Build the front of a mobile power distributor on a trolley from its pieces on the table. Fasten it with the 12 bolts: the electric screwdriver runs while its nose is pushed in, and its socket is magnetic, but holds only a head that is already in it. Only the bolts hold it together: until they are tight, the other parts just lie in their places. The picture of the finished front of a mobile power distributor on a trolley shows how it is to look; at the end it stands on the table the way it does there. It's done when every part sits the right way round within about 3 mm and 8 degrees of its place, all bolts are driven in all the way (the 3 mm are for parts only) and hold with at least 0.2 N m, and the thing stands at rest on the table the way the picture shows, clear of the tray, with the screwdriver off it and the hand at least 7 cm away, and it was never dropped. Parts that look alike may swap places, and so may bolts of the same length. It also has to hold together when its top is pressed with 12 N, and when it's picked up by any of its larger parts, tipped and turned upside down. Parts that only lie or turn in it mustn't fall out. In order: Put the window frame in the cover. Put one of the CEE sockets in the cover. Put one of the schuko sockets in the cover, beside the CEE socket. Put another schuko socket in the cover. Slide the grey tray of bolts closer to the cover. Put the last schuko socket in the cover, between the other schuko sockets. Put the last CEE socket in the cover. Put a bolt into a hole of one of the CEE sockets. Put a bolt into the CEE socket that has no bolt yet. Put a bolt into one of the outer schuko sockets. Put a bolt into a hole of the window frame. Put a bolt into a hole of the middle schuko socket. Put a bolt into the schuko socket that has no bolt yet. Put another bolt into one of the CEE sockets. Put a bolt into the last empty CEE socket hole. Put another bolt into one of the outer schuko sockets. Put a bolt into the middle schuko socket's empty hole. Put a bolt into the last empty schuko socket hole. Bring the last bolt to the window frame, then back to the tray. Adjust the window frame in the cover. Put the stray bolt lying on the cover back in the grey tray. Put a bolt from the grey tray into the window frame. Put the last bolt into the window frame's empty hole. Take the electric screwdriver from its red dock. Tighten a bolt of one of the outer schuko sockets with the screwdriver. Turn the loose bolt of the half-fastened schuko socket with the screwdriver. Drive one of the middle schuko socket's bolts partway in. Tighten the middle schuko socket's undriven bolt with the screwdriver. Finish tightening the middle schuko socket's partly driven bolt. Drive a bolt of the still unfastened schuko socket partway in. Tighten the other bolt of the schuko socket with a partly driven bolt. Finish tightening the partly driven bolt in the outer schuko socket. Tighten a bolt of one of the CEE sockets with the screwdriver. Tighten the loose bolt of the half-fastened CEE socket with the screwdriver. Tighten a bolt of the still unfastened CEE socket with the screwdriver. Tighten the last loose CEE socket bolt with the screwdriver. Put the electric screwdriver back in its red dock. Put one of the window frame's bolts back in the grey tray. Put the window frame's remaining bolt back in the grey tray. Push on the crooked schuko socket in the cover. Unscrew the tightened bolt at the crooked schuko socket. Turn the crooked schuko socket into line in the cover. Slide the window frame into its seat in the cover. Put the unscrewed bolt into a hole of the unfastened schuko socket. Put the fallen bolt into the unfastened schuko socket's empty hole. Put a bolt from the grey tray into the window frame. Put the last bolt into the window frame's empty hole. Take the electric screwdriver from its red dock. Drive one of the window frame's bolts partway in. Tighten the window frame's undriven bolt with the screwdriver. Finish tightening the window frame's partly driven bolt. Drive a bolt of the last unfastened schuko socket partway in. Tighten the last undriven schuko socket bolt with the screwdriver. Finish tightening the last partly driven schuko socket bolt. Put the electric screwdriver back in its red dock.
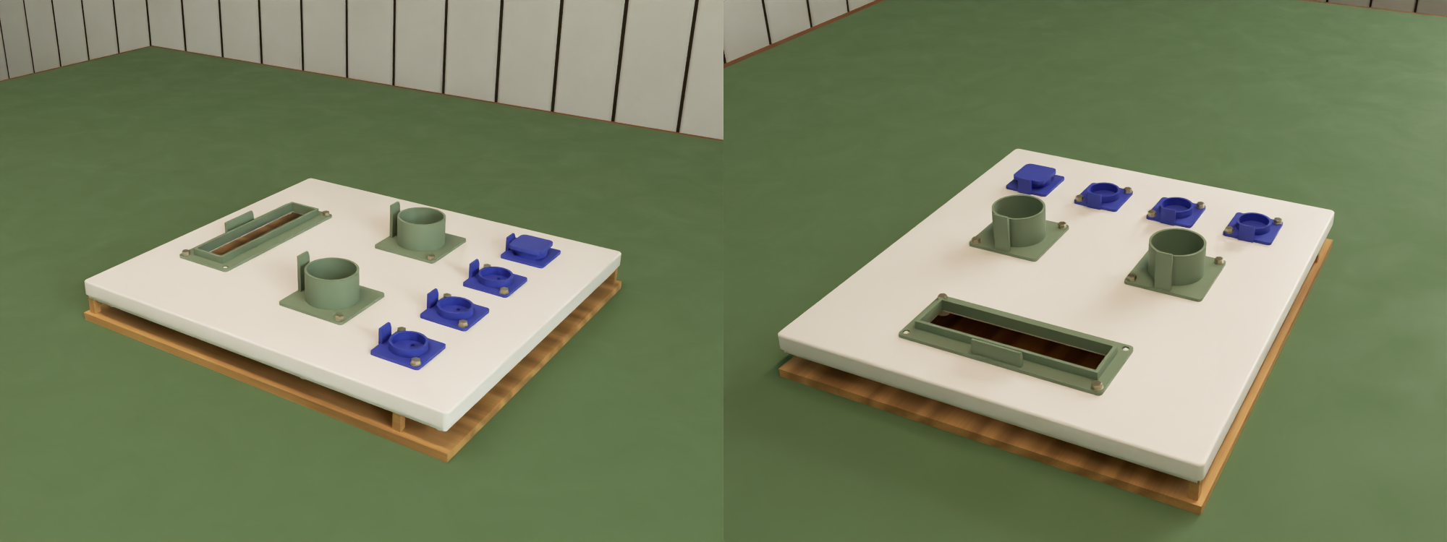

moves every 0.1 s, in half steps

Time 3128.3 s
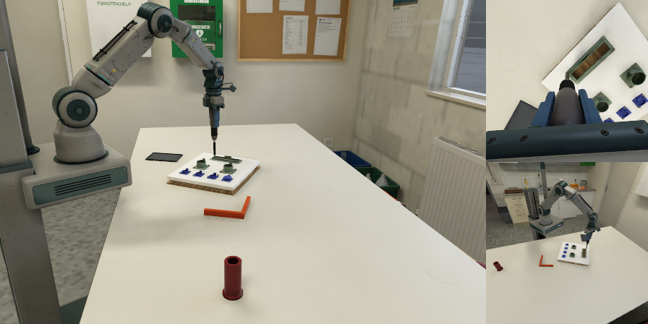C520 R474601631500600500548500412034e431496567

R499502499
hold
R501500499
hold
hold
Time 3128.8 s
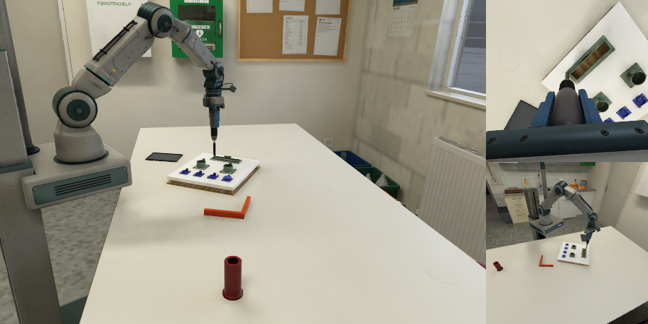C520 R473601630500600500548500412034e431496567

R500500500
hold
hold
hold
hold
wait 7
